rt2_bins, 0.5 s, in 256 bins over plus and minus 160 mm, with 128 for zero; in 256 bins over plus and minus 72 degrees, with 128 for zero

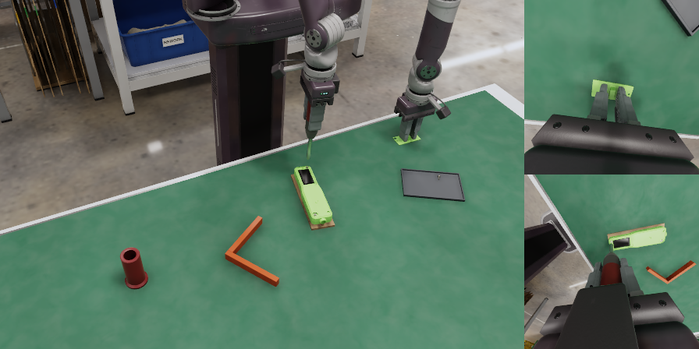R 370 -78 945, -2 -2 -100, 97 -23 -1, 32. L 358 249 776, 0 0 -100, -8 -100 0, 18. Base. Camera 1167 -604 1682, -64 32 -69, 44 90 1

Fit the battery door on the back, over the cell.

0 128 128 128 128 128 128 195 128 129 130 128 128 128 237 128 128 128
